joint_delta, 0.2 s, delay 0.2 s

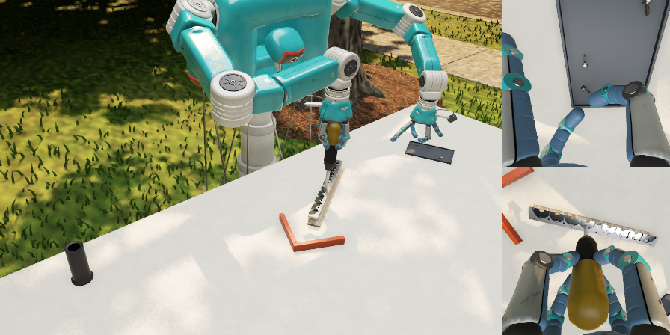R joints 66 33 -63 108 74 -97 -2, 388 -85 185, 1 2 -100, 8 100 2, 26, tips 0 -19 123, 21 0 122, 0 21 123, -19 0 123. L joints 40 68 -65 99 -109 69 15, 387 394 27, -5 2 -100, 90 -44 -5, 12, tips 0 13 111, 90 0 114, 0 -13 111, -96 0 108. Torso joints 492. Base. Camera 1002 -911 734, -64 56 -53, 66 75 0

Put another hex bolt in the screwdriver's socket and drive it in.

R484493517502489482496485t499524486i468499480m496465475r533499477 L500500500499500500500501t500499500i504500496m500500500r500500500 B500500500
